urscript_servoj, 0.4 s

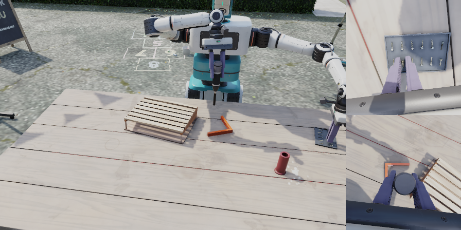R joints 112 17 -80 102 -85 95 -109, 438 2 302, 33 10 -94, 27 -96 -1, 36. L joints 84 68 -97 63 -86 78 -102, 475 566 26, 0 0 -100, -99 12 0, 11. Torso joints 299. Base. Camera 1634 -20 875, -82 -13 -56, -15 99 0
servoj([1.9483, 0.3029, -1.3884, 1.7808, -1.4871, 1.6577, -1.9034]) # right
rq_move(184) # right
servoj([1.4700, 1.1789, -1.6947, 1.0932, -1.5042, 1.3624, -1.7762]) # left
rq_move(233) # left
set_torso([0.299])
set_base([0.000, 0.000, 0.0000])

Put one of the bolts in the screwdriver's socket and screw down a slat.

servoj([1.9512, 0.3028, -1.3856, 1.7791, -1.4849, 1.6606, -1.9040]) # right
rq_move(215) # right
servoj([1.4561, 1.1775, -1.6975, 1.0933, -1.5014, 1.3377, -1.7700]) # left
set_base([0.000, 0.000, 0.0001])
